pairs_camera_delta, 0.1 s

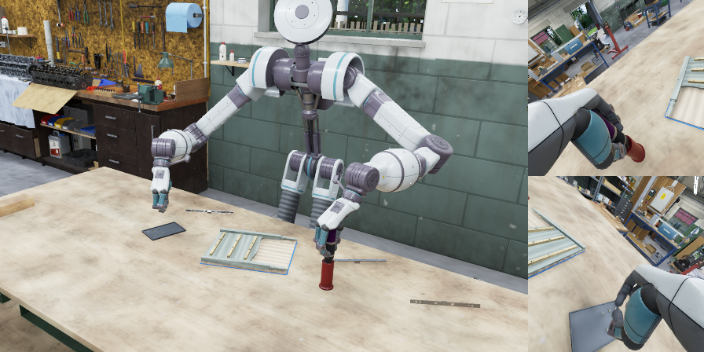R -399 136 1869, -3 94 33, -8 32 -94, 0, tips 24 44 133, 27 73 136, 8 54 93. L 204 231 1501, -2 93 36, 73 -24 64, 24, tips 22 -30 152, 33 -73 154, 10 -75 154. Base. Camera 1608, 3 -94 -33

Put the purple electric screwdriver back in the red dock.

R: position x=+0 y=+0 z=+0 grip=+1 thumb thumb_x=+0 thumb_y=+0 thumb_z=+0 index index_x=+0 index_y=-1 index_z=+0 middle middle_x=+0 middle_y=+0 middle_z=+0 | L: position x=+4 y=-1 z=+4 rotation rx=-0.1 ry=-0.1 rz=+0.0 grip=-15 thumb thumb_x=+3 thumb_y=-37 thumb_z=-13 index index_x=-3 index_y=+14 index_z=-5 middle middle_x=-2 middle_y=+20 middle_z=-10 | base forward=+0 left=+0 turn_left=+0.0
